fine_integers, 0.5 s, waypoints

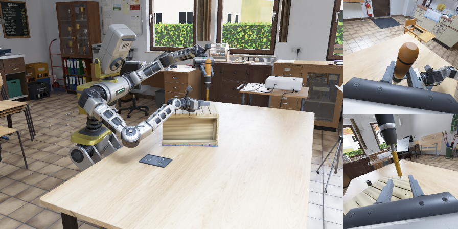R 576 89 255, 63 77 -11, 78 -63 0, 41. L 592 93 416, 43 -74 -51, -86 -50 0, 30. Base. Camera 846 -1460 662, -27 92 -29, 96 28 0
57650,8900,25464,-17976,-8548,-16069,4136,59218,9289,41561,20551,-11800,11706,3007,0,0,0

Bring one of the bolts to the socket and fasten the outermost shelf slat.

55136,5723,25320,-17995,-8544,-16058,6963,59338,9142,39392,20549,-11793,11728,43,-15,9,-2
